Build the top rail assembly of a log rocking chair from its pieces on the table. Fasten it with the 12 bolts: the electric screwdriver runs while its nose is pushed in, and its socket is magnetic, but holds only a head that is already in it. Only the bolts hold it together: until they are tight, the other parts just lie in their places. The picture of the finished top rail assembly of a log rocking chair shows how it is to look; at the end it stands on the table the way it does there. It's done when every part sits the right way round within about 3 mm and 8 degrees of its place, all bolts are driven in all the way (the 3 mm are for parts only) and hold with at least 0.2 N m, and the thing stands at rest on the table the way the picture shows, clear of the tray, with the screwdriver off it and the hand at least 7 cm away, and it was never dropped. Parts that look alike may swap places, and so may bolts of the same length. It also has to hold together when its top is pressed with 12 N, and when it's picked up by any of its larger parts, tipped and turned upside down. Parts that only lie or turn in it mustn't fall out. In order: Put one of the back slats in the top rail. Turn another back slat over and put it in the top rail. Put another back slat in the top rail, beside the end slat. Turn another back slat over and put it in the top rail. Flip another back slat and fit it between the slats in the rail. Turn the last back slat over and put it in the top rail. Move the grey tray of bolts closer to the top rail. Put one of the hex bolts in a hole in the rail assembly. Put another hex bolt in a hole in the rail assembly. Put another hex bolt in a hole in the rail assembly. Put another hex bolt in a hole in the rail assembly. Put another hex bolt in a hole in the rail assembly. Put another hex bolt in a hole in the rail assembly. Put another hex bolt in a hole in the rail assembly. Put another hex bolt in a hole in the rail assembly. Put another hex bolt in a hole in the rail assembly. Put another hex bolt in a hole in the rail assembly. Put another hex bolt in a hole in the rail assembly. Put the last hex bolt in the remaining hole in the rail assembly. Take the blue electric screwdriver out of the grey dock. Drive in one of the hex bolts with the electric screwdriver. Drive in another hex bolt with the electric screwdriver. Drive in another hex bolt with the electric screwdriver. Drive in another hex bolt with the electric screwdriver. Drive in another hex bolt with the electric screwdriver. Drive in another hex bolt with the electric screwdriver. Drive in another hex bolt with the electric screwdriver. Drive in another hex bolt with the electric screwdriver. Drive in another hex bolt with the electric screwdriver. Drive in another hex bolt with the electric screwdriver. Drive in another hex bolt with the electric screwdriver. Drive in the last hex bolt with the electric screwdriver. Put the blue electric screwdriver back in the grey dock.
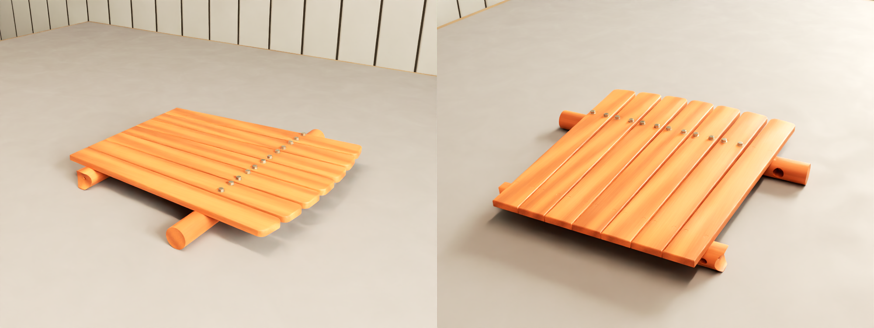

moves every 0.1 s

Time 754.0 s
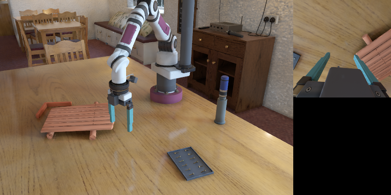C525 R474621453496600508421491561080

R551499477503470497500
R550498477503470498500
R550499476503471498500
R551500475503472498500
R552499475503473498500
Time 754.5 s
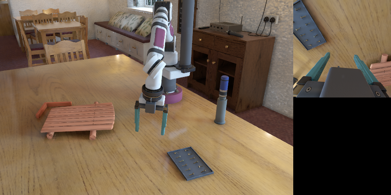C525 R501620439493599512401491512080

R551499475503474498500
R550499475503476498500
R548501476502478498500
R543502479501482498500
R537502483501486498500
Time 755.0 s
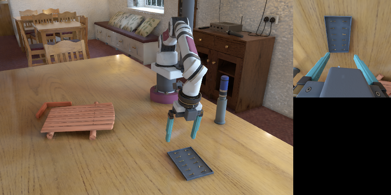C525 R526620426489598514404494473080

R524502489500492498500
R510501495500497499500
hold
hold
R500501499
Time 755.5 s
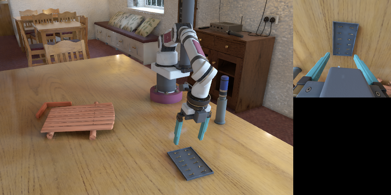C525 R530620424490599514405495468080

hold
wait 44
R500500500500500500482
R500506495497500498500
R501515488493500496500
R502521485491500495500
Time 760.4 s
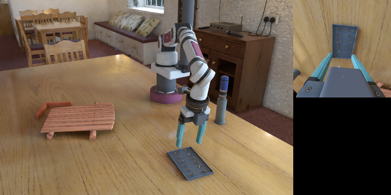C525 R530624422493599509405496468062

R502523485490500494500
R502520488492500495500
R501516493495500497500
R500510497
R500504499
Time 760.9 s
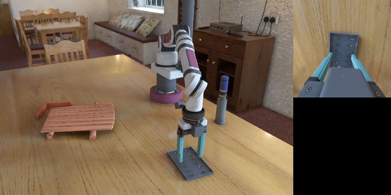C525 R531633417499600499405499468062

R500501500499500500500
hold
hold
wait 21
R500501500
R499503501
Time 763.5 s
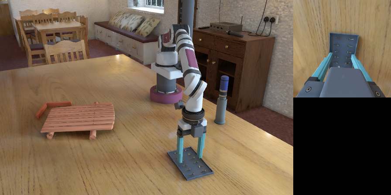C525 R531633417499600498405499468062

R499505501
R499506501
R499506500
R500505500
R500504500
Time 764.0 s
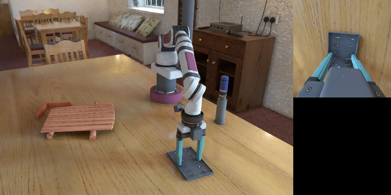C525 R530636417499600498405499468062

R500503501
R499502500
R499503500
R500500500
hold
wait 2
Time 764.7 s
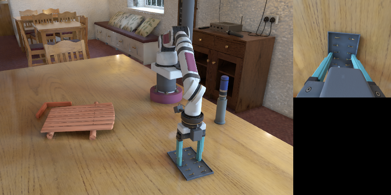C525 R531637418499600498405499468062

hold
hold
hold
hold
hold
hold
R500500500500500500518
R499499500
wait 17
R499498500
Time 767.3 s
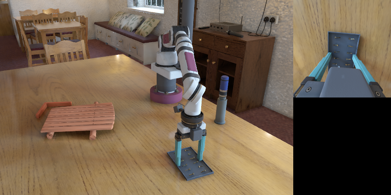C525 R530636418500600498405499468070

R499495500
R499492500
R499489500
R498489502
R497490504500502500500
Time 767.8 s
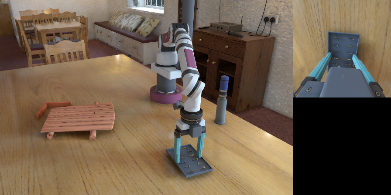C525 R530634418499600498405499468070

R494493506500504500500
R491496509500505500500
R487497514500506500500
R485496517500507500500
R481496521500509500500
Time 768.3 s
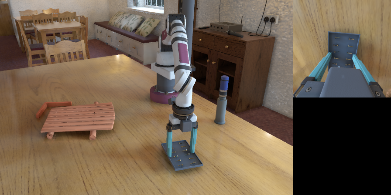C525 R523633426499600497402499480070

R478496524500510500500
R476496525501511500500
R475496526501511500500
R474496527501512500500
R474497528501512500500
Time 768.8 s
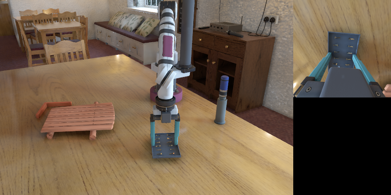C525 R509632440499600497400499501070

R475498527501512500500
R475498527501511500500
R474498527501511500500
R474499526501512500500
R476499524501511500500
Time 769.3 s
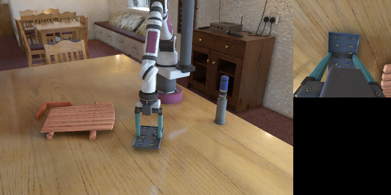C525 R496633455499600498403500522070

R478498523501510501500
R481497520501509501500
R485497517501507500500
R489497514500505500500
R491498510500504500500
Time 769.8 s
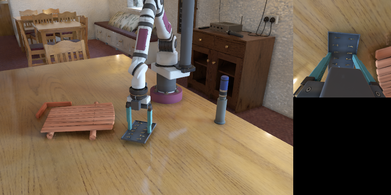C525 R487633465498600498406499535070

R494498507501503500500
R497499503
R499502501
R500504500
R500504499
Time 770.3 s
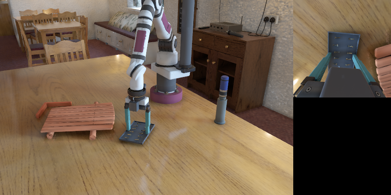C525 R486635466498600499407499537070

R500503499
R500502500
R500501501
R500500500
R500501500
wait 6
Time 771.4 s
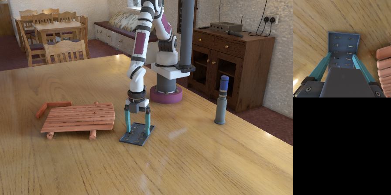C525 R486636466498600499407499537070

hold
hold
R500501500500500500490
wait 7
R500500500500500500504
hold
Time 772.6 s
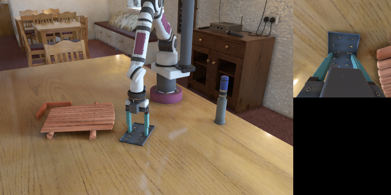C525 R486637466498600499407499537060

hold
hold
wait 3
R500500500500500500503
hold
hold
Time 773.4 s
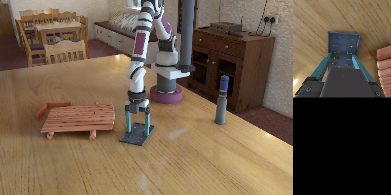C525 R486637466498600499407499537067

R500497500500500500494
hold
hold
R500502500
hold
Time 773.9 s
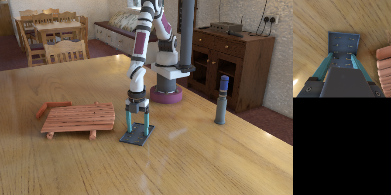C525 R486637466498600499407499537061

hold
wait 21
R500495500
R500486500
R501482500501506497460
R503484502504515491460
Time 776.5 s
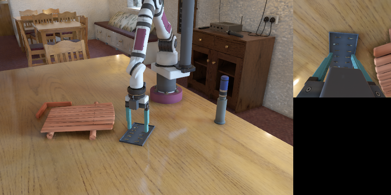C525 R486632466500600499408500540057

R504488504507523485460
R506490505508526483468
R507493505508528482500
R508495505508529481500
R508497506508528481500
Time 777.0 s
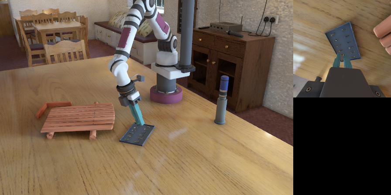C525 R489628470532595505440515579011

R507498506508528482500
R507499505508528482500
R507499504508528482500
R506500504508528482500
R505501504508528482500
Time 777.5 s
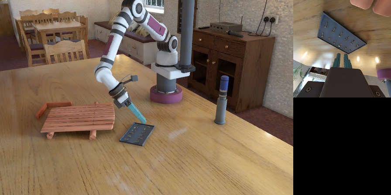C525 R494628474561579494494513599011

R504503503507528482500
R504506501507528483500
R503510500506521487500
R501514499503510493500
R500512499
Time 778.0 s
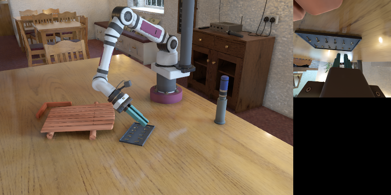C525 R497632475573563474535498594011

R500506500
hold
hold
hold
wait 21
R500502500
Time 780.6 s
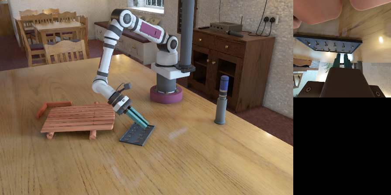C525 R497634475573563474535498594011

R499505500500502500500
R499506501
R499505501500502500500
R499504501
R500503501
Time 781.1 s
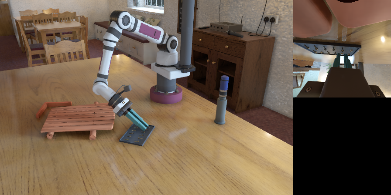C525 R496637476572563472538498593011

R501502500
R501502500
R500502500
R500500500
hold
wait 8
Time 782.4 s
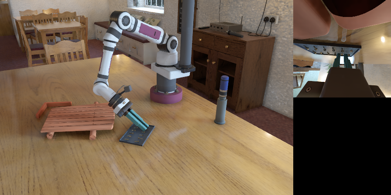C525 R497637476572563472538498593011

R500500500500500500489
hold
hold
hold
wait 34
R500496500500500501500
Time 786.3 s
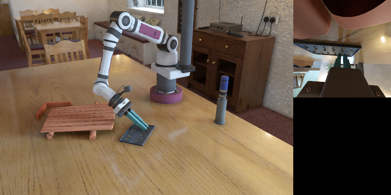C525 R497637476572563472538498593006

R499485500502501502500
R492477501506503505500
R477478505513507512500
R464484508519511517500
R458490510523513521500
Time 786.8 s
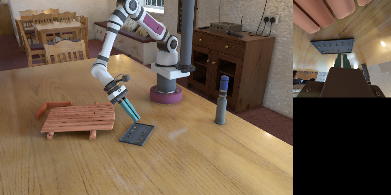C525 R486626478555581479551488585006

R457494510524514523500
R458496510524514523500
R459496510524514523500
R458495511524514524500
R457495511525514525500
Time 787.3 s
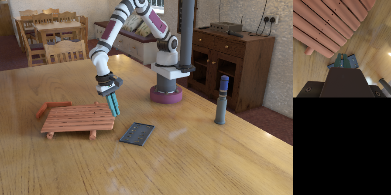C525 R466622482515598510577482561006

R456494512525514525500
R457494513524513524500
R459496512521512521500
R465500511516510517500
R477505508511506512500
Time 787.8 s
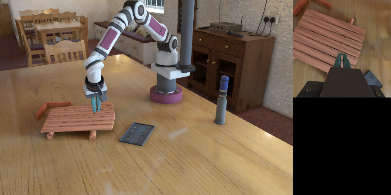C525 R447620487487589545592494538006

R487510504507503507500
R494514501
R498513501
R500507500
hold
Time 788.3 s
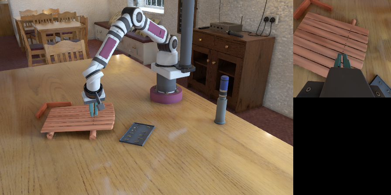C525 R445626487484586549593497536006

hold
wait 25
R500502501
R500504501
R500504500
R500503500
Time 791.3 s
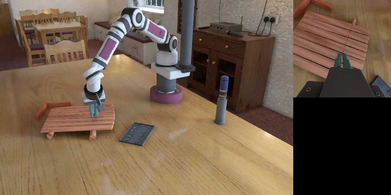C525 R445627487484586549593496536006

R500502500
R500502500
R500502500
R500502500
R500502500
hold
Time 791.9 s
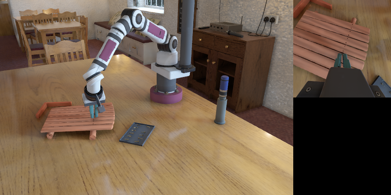C525 R445628487484586549593496536006

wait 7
R500501499
R499499499
hold
R500499500
hold
R500501500
R499502500
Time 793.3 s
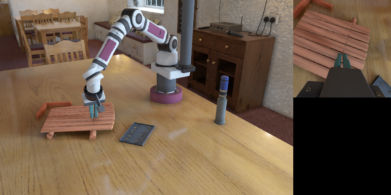C525 R445628487484586549593496536006

R499502500
hold
R500501500
hold
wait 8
R500501500
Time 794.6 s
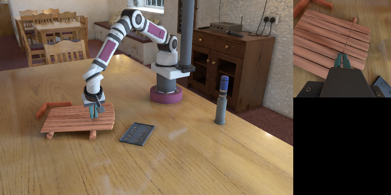C525 R445628487484586549593496536006

R500502500
hold
R501500500500500500514
R501500500500500500506
hold
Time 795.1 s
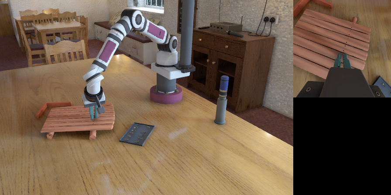C525 R445629487484586549593496536012

hold
hold
hold
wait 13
R500498500
R500490501
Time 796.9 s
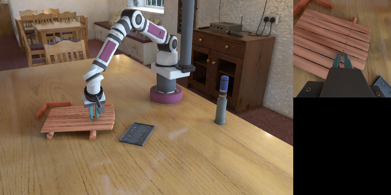C525 R445628487484586549593496536012

R502483499499499499503
R510482492494496494500
R520487485489492488495
R530494479484488482500
R537500474480485478500
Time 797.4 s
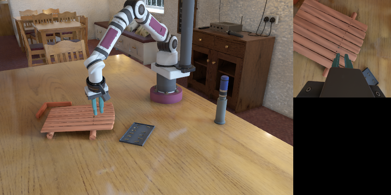C525 R452621482494594534587489548011

R539504474478484475500
R537505475477484474500
R536505476476485475500
R536504477476485475500
R535503477476484475500
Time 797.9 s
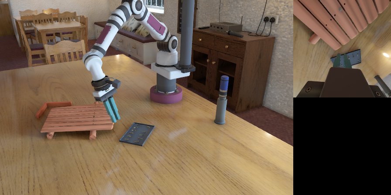C525 R470624471532595499561481577010

R536502477477484475500
R537503477477484475500
R537505478478485477500
R531508482482489481500
R523510488487493486500
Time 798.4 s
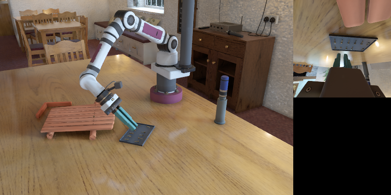C525 R487628461569569481531494595010

R512514494493496492500
R504515498
R501510500
R500504500
hold
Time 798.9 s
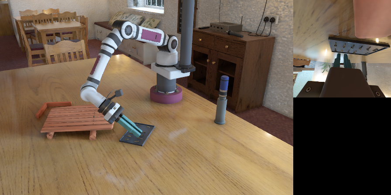C525 R490634459575563480527498596010

hold
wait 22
R500501500
R500503500
R501505500499501500500
R501506499
